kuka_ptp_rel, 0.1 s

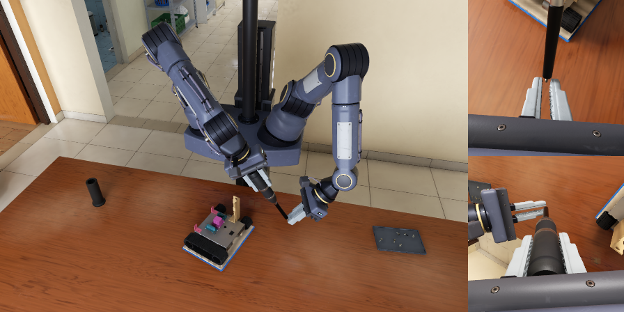R joints -24 47 13 85 3 49 18, 437 139 242, -12 48 -87, 22 -84 -49, 32. L joints 8 40 -27 112 54 46 29, 413 237 92, 15 -59 -79, -97 -25 0, 9. Torso joints 535. Base. Camera 1143 244 915, -76 -20 -62, -24 97 -1

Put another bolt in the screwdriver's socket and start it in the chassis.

R: PTP_REL {A1 0.12, A2 -0.49, A3 0.04, A4 0.10, A5 0.04, A6 0.40, A7 -0.03}
R: GRIP(0.0)
L: PTP_REL {A1 -0.17, A2 -0.34, A3 -0.21, A4 0.02, A5 -0.31, A6 0.23, A7 0.32}
L: GRIP(9.7)
